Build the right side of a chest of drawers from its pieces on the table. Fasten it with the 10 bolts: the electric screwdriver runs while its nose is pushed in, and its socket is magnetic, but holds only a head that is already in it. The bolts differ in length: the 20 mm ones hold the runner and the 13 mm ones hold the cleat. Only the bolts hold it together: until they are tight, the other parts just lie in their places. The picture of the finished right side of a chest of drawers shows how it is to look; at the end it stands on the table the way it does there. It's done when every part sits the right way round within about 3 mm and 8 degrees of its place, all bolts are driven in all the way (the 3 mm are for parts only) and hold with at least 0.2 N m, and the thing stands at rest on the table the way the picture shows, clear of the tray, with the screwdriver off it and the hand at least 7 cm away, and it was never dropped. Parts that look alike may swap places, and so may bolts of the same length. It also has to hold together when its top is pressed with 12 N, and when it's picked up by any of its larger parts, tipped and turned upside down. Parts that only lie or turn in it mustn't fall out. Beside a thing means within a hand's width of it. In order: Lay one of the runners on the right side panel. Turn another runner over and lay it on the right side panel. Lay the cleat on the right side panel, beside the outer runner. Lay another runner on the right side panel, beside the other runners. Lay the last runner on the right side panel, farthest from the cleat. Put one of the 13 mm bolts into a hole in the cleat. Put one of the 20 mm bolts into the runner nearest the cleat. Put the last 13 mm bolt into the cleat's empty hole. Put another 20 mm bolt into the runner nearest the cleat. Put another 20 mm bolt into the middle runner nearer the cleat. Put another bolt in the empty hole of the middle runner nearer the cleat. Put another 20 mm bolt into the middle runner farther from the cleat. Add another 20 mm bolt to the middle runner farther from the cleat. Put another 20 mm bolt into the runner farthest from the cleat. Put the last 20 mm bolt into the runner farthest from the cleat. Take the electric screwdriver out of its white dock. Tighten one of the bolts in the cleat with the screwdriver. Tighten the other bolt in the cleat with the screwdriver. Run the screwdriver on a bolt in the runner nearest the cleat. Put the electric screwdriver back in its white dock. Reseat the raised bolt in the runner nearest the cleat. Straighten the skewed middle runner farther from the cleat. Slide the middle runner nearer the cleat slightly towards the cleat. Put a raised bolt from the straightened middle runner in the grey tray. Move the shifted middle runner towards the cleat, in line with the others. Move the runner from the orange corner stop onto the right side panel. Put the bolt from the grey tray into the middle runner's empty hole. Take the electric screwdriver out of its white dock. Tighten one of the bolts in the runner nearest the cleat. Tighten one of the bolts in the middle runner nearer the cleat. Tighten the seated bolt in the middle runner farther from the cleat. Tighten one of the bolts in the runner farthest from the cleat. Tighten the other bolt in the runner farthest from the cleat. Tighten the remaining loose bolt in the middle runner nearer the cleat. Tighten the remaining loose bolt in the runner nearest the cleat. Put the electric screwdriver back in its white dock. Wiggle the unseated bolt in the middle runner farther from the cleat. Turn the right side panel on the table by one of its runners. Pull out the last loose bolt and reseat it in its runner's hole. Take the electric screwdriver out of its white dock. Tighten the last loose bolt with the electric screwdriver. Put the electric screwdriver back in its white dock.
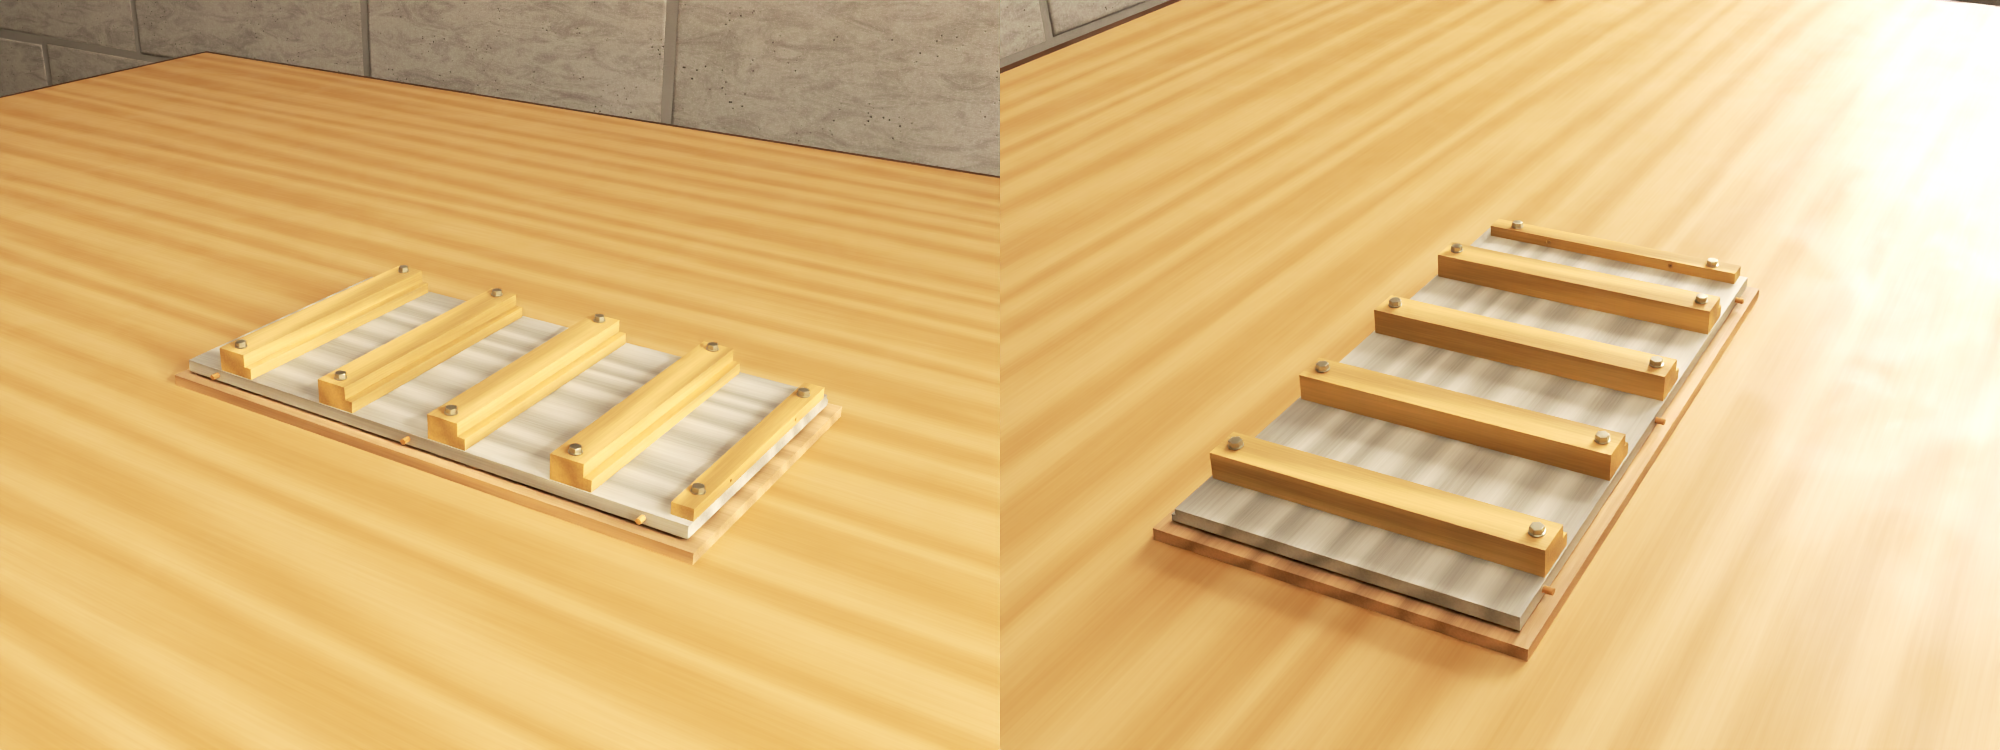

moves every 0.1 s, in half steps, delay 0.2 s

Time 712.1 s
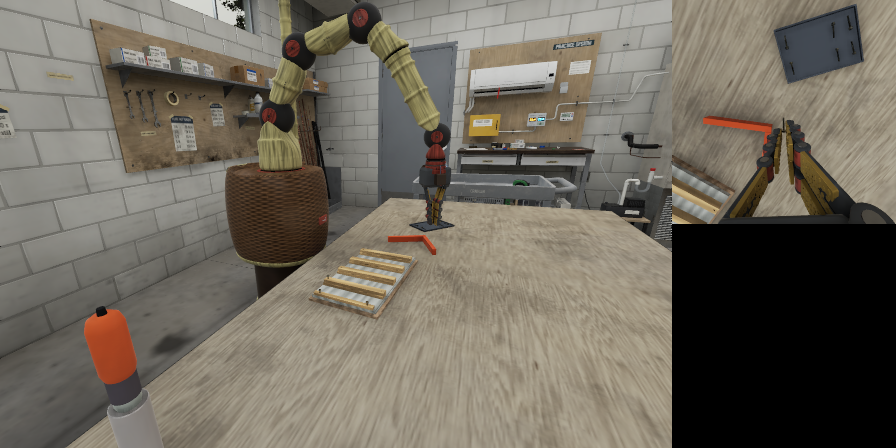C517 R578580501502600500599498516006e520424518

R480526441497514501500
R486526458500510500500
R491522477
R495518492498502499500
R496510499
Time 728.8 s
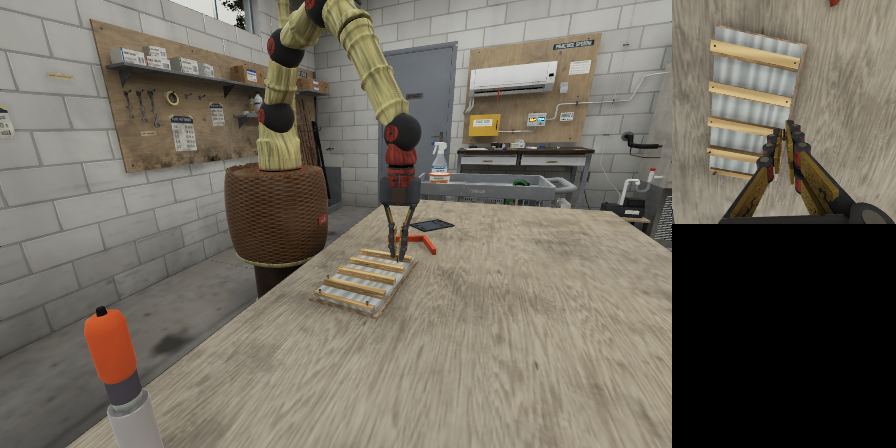C517 R531576421495599487596501472006e493425479

R469520458472506511500
R485514473480504507500
R494516489
R498512499
R499504502
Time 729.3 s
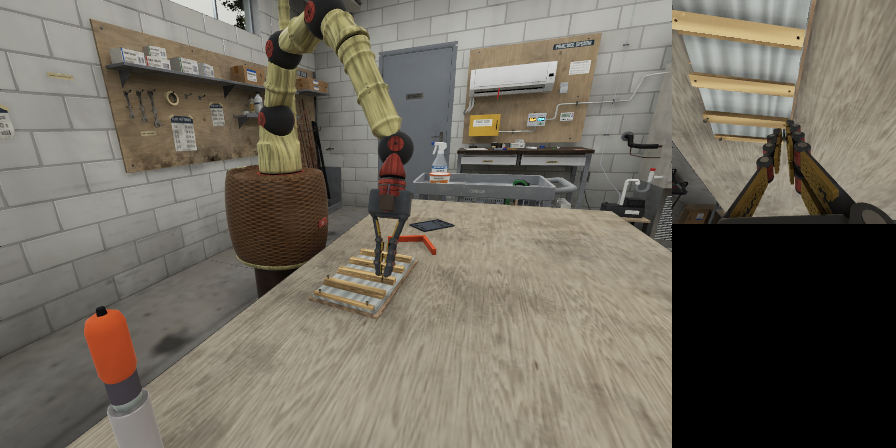C517 R523581408485592463594502466006e494433481

hold
R499496502498500499500
hold
hold
hold
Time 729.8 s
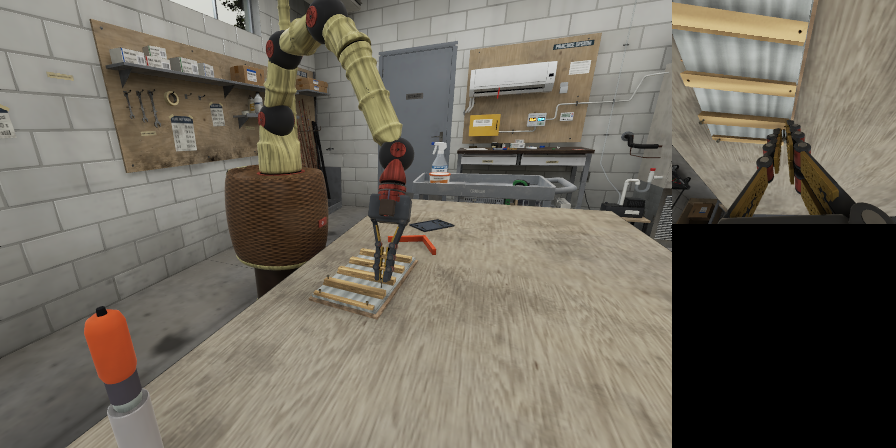C517 R523582408485591462594502466006e494433481

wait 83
R499498502
R498500499
R498502499499500497500
R500504500
R499502502
R499500502
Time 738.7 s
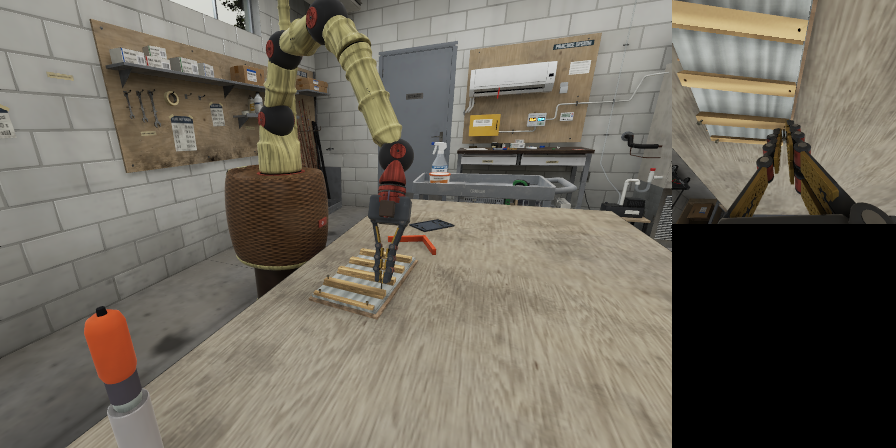C517 R523583407486591462594501466006e494434480

R499500502
hold
hold
hold
R499498502
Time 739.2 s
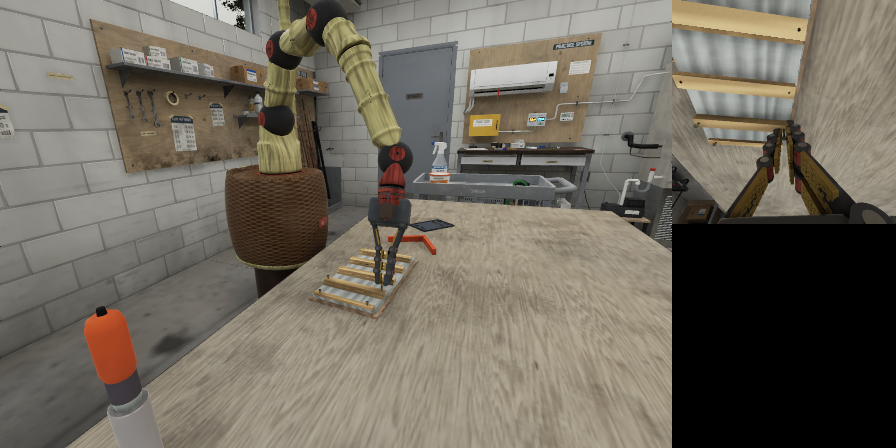C517 R523584407486591462594500466006e494435480

hold
hold
R501498503
R499496502
R497496501
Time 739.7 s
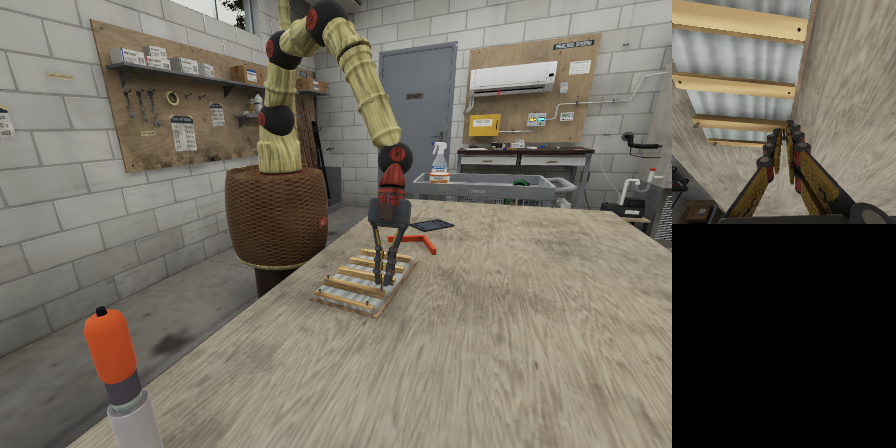C517 R523585407486591462594500466006e494435480

hold
R500496500
R501496503
R500496504
hold
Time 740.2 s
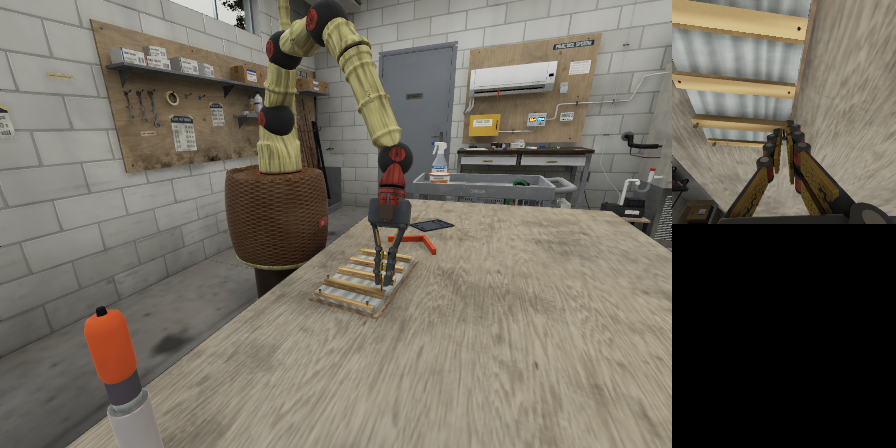C517 R523585407486591462594500466006e494435480

R495496502
R496498500
R499498502
hold
hold
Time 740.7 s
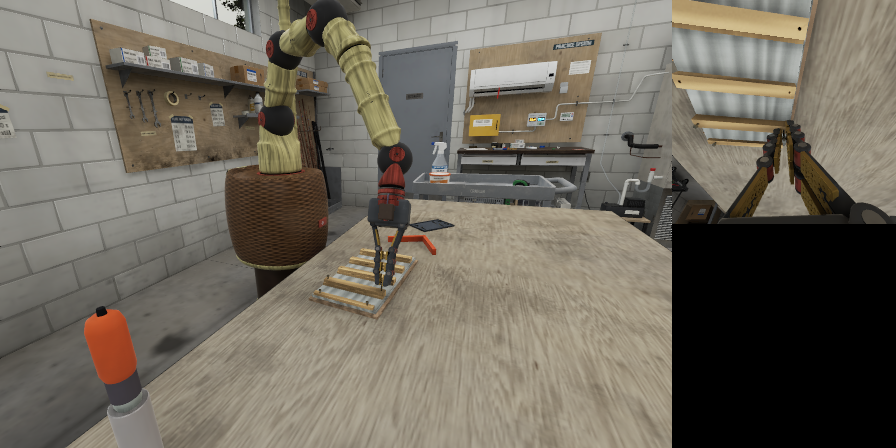C517 R523585407486591462594500466006e494435480

R499498504
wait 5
R499496502
hold
hold
hold
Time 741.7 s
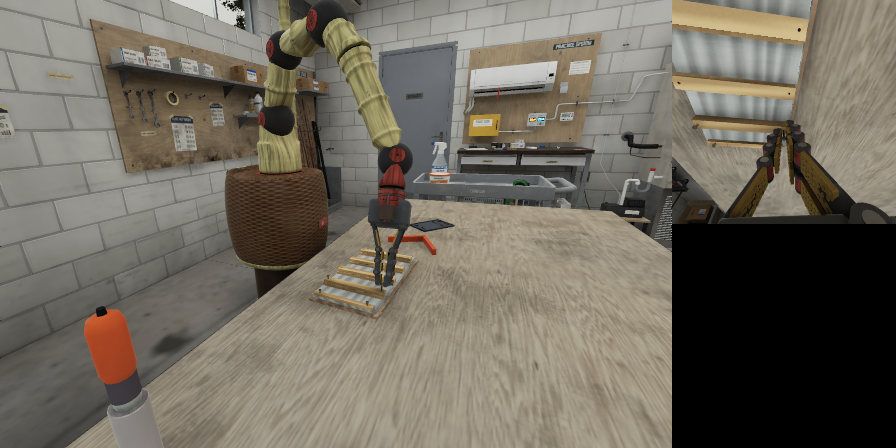C517 R523585407486591462594500466006e494436480

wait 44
R499498504
R499502504
R499504502
R499504502
R499502502500498500507
R499500502
hold
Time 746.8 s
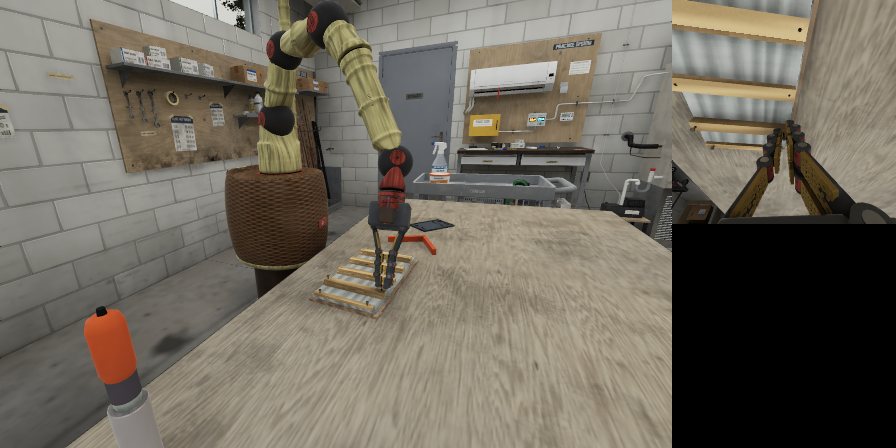C517 R523587407486591462594500466006e494437479

hold
hold
hold
hold
R497492503
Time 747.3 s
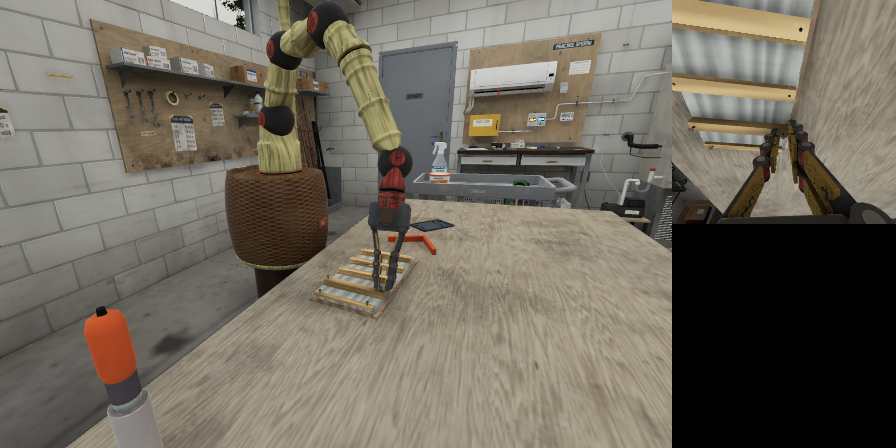C517 R523587407486591462594500467013e494437479

R497486503
R500478504
R505470510501500498503
R510466525505500498500
R515464544510498495497
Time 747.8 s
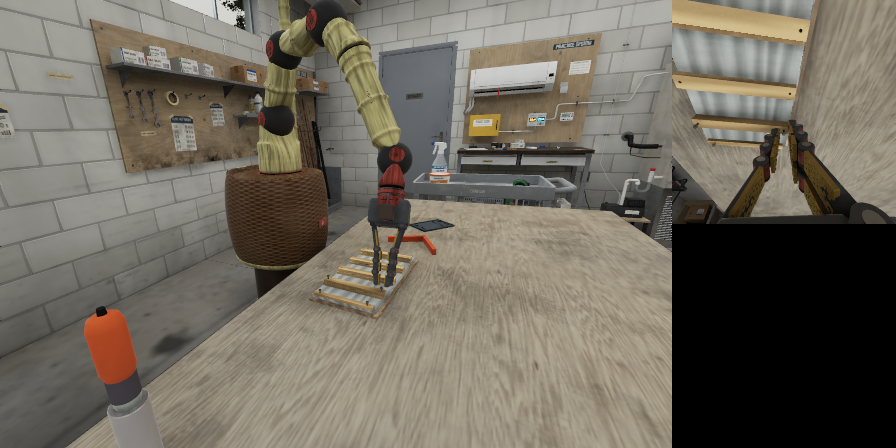C517 R523584407486591462594500467013e494435480

R524470567515496495500
R533476583520494493500
R538482596524494492500
R540484603526492493500
R541486606524490494500
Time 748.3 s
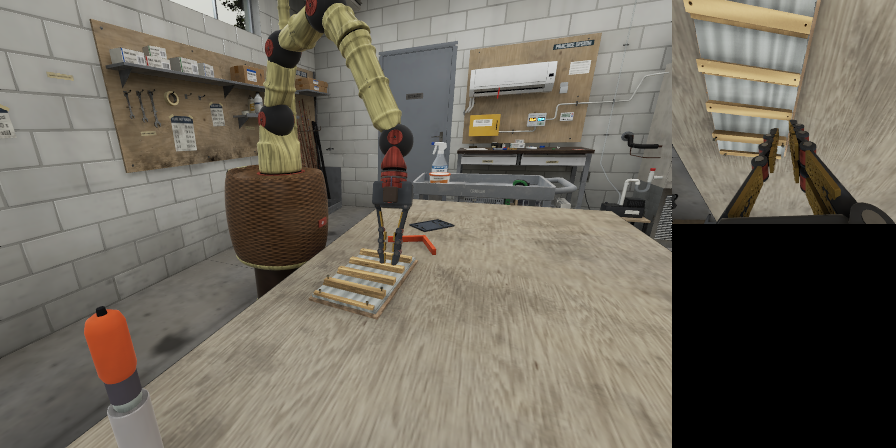C517 R529577423492596473595499470014e493426486

R542486604521488495500
R540490603517486496500
R537496604512482496500
R537500604509480499500
R537500604508480501500
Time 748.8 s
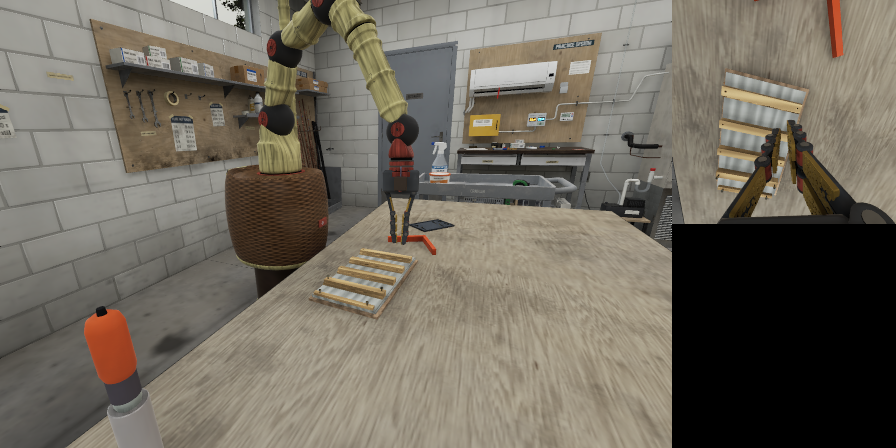C517 R541574452499599489598499483010e498418496

R540498603508480501500
R536496602508478501500
R536496602506478500500
R537498600506478500500
R536500602506478500500
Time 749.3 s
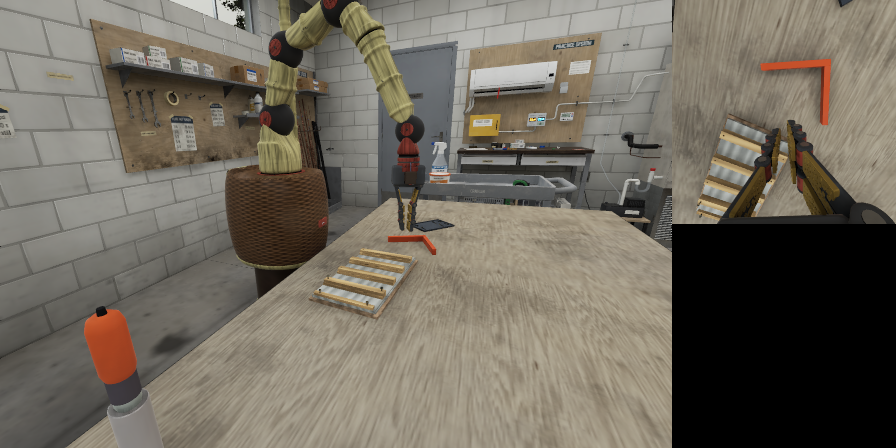C517 R552574479499600494600501502010e504416509

R537498600506478502500
R537500600506480502500
R538502602506482502500
R536508602505486504500
R537512600503488508500
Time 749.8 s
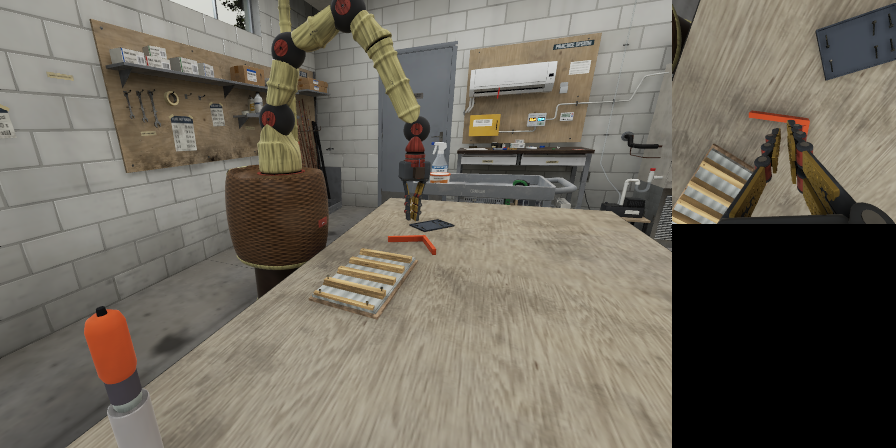C517 R561574503498600497598503519010e509416520

R535516599502490507500
R538520598500492506500
R533524592500494506500
R527528581500496506500
R520530559500496504500
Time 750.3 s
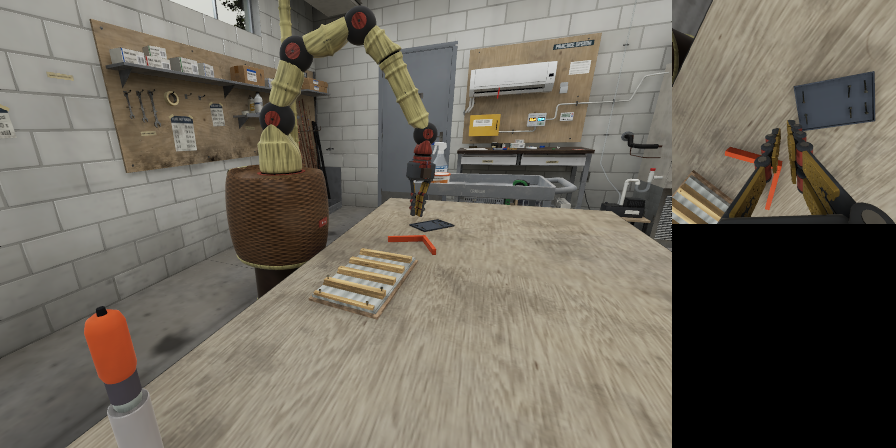C517 R572579530492600496596509528010e518422534

R515530538
R510526519502498501500
R502518507
R500508500
hold
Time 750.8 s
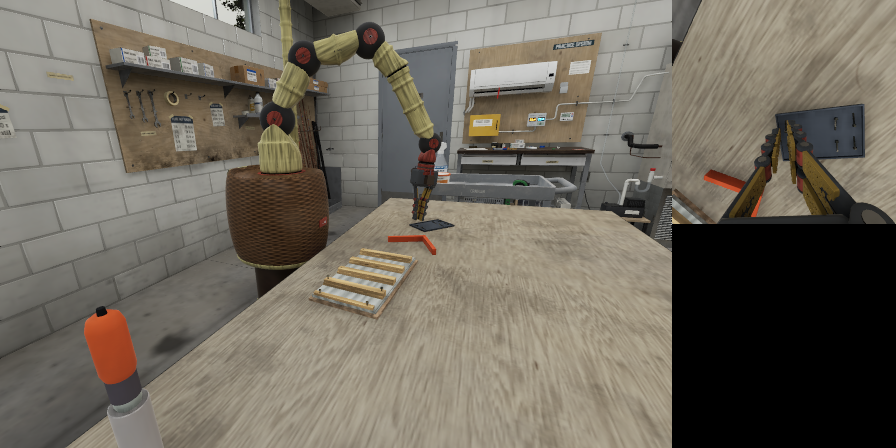C517 R576587541488599495594513530010e526430543

hold
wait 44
R496498499
R496504499
R496510499
R496514499500498500500
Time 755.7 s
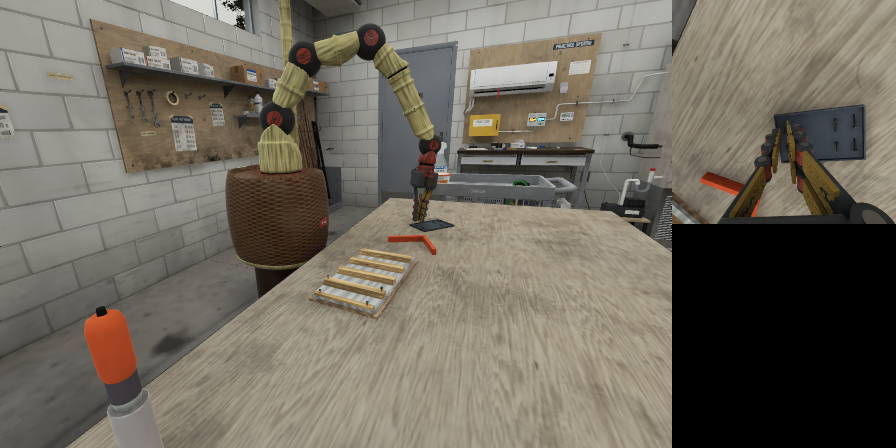C517 R576588541488599496594513530010e527431543

R496516499
R496514500500498500500
R497510501
R498502499
hold
